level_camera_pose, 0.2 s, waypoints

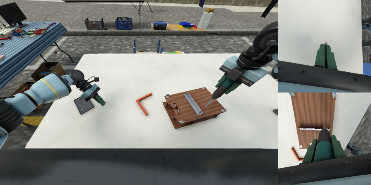R 365 326 282, 1 100 0, 50 0 -86, 33. L -227 531 334, 60 73 -34, -11 -35 -93, 2. Base. Camera 606, 0 78 62, 100 0 0
R591582321501600500550500414033 L443633334560573466489465407002 B500500500

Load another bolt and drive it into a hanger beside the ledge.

R578581320501600500551500414001 L453631330571557458470470409003
